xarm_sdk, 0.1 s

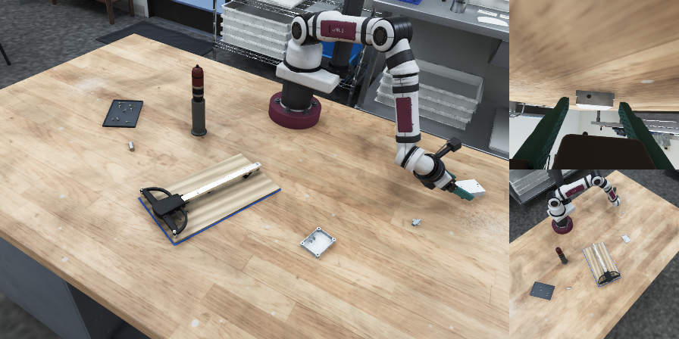R 82 533 783, -59 61 -53, -72 -69 0, 66. Camera 1030 378 1448, -68 -33 -66, -50 86 8
arm.set_servo_cartesian([82.1, 532.7, 783.2, 179.5, 57.9, -46.4])
arm.set_gripper_position(701)

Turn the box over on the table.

arm.set_servo_cartesian([82.1, 532.7, 777.2, 179.7, 57.8, -46.4])
